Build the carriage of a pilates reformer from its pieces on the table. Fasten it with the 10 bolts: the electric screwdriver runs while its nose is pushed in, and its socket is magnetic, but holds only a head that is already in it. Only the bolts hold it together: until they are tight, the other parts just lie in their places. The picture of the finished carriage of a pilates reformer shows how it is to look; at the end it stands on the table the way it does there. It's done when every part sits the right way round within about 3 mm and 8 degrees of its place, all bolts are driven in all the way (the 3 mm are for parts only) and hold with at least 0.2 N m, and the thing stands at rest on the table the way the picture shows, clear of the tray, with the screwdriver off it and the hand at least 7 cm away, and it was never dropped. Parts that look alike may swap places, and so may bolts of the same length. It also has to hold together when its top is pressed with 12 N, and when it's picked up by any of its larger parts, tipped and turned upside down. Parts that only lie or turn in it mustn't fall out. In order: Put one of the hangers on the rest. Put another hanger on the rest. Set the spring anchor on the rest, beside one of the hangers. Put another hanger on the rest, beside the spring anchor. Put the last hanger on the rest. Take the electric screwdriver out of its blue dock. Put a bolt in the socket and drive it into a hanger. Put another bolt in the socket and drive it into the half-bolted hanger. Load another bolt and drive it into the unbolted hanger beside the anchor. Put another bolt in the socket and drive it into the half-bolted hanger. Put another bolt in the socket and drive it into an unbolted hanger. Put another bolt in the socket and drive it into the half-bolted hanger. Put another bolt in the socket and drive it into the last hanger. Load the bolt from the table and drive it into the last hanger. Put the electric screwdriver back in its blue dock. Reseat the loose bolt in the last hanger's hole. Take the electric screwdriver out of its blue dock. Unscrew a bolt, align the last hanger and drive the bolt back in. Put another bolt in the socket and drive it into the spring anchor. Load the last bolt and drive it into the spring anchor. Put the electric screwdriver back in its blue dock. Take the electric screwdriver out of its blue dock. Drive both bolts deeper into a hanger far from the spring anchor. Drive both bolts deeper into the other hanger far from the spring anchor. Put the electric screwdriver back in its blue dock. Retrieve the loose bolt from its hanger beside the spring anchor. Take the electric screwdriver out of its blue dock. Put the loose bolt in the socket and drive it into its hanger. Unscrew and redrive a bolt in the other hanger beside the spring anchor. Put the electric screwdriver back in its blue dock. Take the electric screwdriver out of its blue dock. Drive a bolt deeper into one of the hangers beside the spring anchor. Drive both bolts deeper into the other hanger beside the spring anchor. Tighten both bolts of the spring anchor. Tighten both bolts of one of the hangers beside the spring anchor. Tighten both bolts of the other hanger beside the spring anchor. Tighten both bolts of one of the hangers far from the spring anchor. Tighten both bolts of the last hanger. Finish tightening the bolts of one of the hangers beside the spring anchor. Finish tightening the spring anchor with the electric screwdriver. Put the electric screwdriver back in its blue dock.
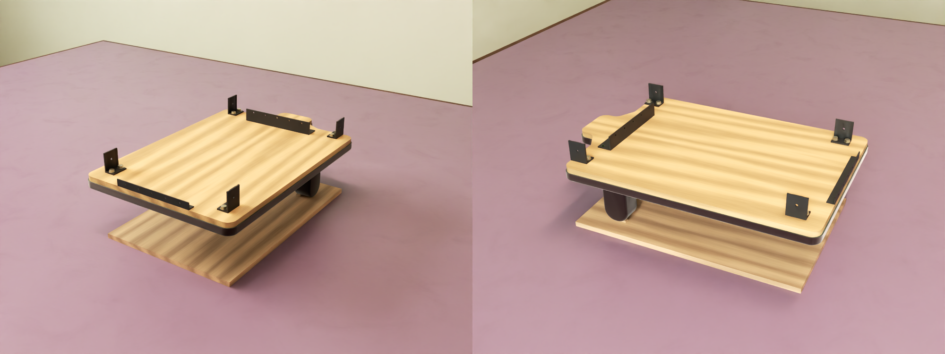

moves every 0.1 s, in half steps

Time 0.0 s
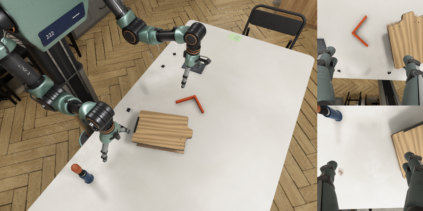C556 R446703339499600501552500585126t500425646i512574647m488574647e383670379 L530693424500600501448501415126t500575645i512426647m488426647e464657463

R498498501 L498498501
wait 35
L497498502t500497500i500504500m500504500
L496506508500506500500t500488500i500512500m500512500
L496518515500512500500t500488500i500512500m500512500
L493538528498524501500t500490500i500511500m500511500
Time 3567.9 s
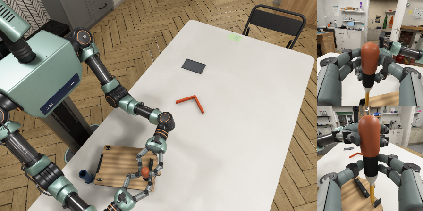C556 R476719310566502575575501434023t500481643i512521646m488521645e373720312 L479706312465500406407496535027t500522644i512478646m488477646e435717413

hold
hold
hold
hold
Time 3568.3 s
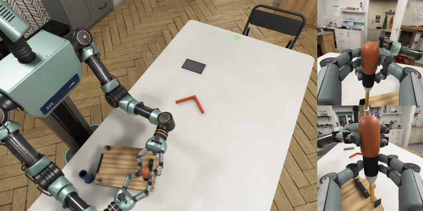C556 R476719310566502575575501434023t500481643i512521646m488521645e373720312 L479706312465500406407496535027t500522644i512478646m488477646e435717413

hold
hold
hold
hold
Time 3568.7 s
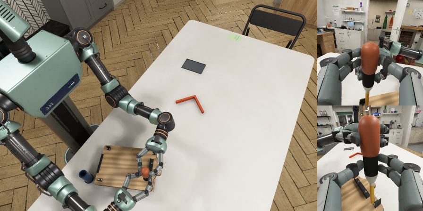C556 R476719309566502575575501434023t500481643i512521646m488521645e373720312 L479706312465500406407496535027t500522644i512478646m488477646e435717413

hold
hold
hold
hold
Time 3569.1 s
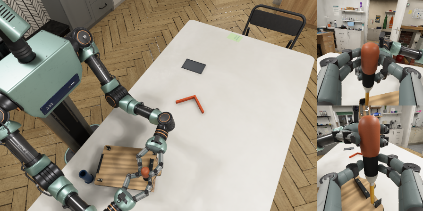C556 R476719309566502575575501434023t500481643i512521646m488521645e373720312 L479706312465500406407496535027t500522644i512478646m488477646e435717413

hold
hold
hold
hold
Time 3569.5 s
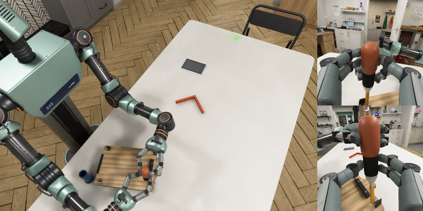C556 R476719309566502575575501434023t500481643i512521646m488521645e373720312 L479706312465500406407496535027t500522644i512478646m488477646e435717413

hold
hold
hold
hold
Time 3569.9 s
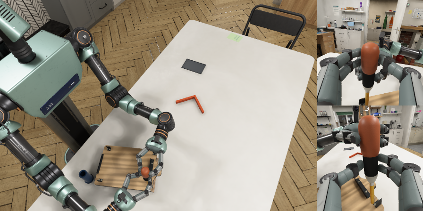C556 R476719309566502575575501434023t500481643i512521646m488521645e373720312 L479706312465500406407496535027t500522644i512478646m488477646e435717413

hold
hold
hold
hold
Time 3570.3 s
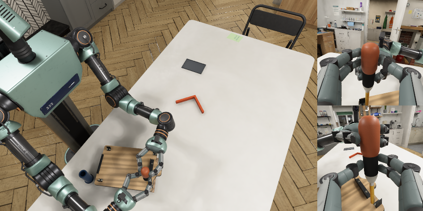C556 R476719309566502575575501434023t500481643i512521646m488521645e373720312 L479706312465500406407496535027t500522644i512478646m488477646e435717413

hold
hold
hold
hold
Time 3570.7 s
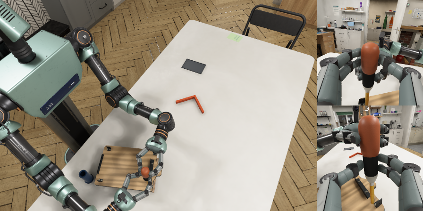C556 R476719309566502575575501434023t500481643i512521646m488521645e373720312 L479706312465500406407496535027t500522644i512478646m488477646e435717413

hold
hold
Rm500476490
hold
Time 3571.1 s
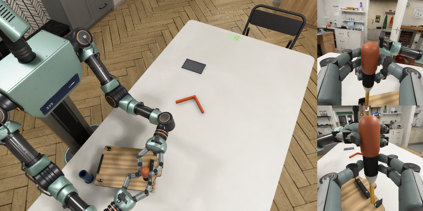C556 R476719309566502575575501434023t500481643i512521646m488521645e373720312 L479706312465500406407496535027t500522644i512478646m488477646e435717413

hold
hold
hold
hold
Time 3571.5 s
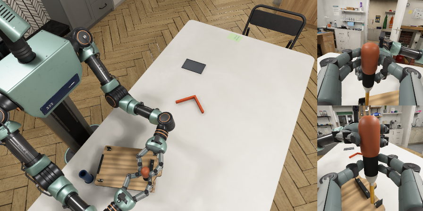C556 R476719309566502575575501434023t500481643i512521646m488521645e373720312 L479706312465500406407496535027t500522644i512478646m488477646e435717413

hold
hold
hold
hold
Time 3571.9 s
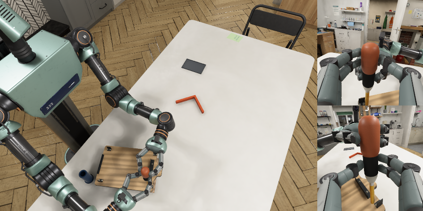C556 R476719309566502575575501434023t500481643i512521646m488521645e373720312 L479706312465500406407496535027t500522644i512478646m488477646e435717413

hold
Ri500475490
Rt500526487
hold
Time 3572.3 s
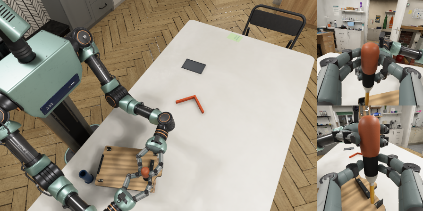C556 R476719309566502575575501434023t500481643i512521646m488521645e373720312 L479706312465500406407496535027t500522644i512478646m488477646e435717413

hold
hold
hold
hold
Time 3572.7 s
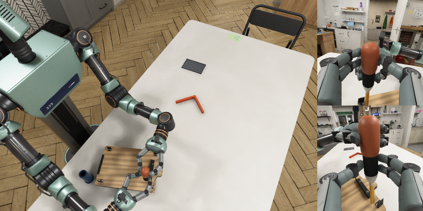C556 R476719309566502575575501434023t500481643i512521646m488521645e373720312 L479706312465500406407496535027t500522644i512478646m488477646e435717413

hold
hold
hold
hold
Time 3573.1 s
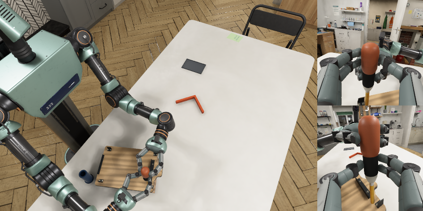C556 R476719309566502575575501434023t500481643i512521646m488521645e373720312 L479706312465500406407496535027t500522644i512478646m488477646e435717413

hold
R498498501 L498496501
R502496496 L502496496
R507496492 L507496490
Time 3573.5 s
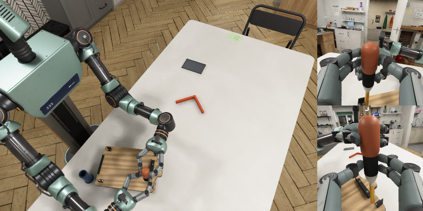C556 R477719309566502575575501434023t500481643i512521646m488521645e373720312 L479706311465500407407496535027t500522644i512478646m488477646e436717413

R507498490 L509498488
R505500494 L506502491
R503502498 L502502496
R500500500 L500502500
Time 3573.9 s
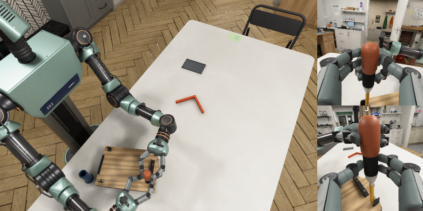C556 R478719307566502575575501434023t500481643i512521646m488521645e375718311 L481707309464500407407496536027t500522644i512478646m488477646e438715412

R500502503 L498502501
L498502501
R500500503 L498502501
R498500501 L498502504
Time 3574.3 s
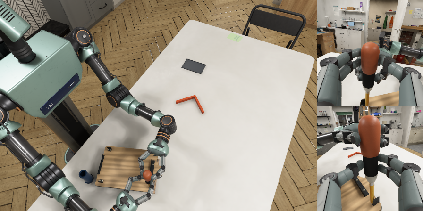C556 R478720307566502575575501434023t500481643i512521646m488521645e376717311 L481708309465500407407496535027t500522644i512478646m488478646e438715412

R498502501 L498502504
L497502502
Ri500476490 L498500501
R497500502
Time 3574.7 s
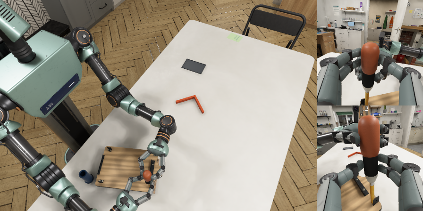C556 R478721307566502575575501434023t500481643i512521646m488521645e376717311 L481708309465500407407497535027t500522644i512478646m488477646e438715412

R498504504 L498504501
R498508504t500526488 L498510501
R498512504 L498512501
R500510503 L498512501
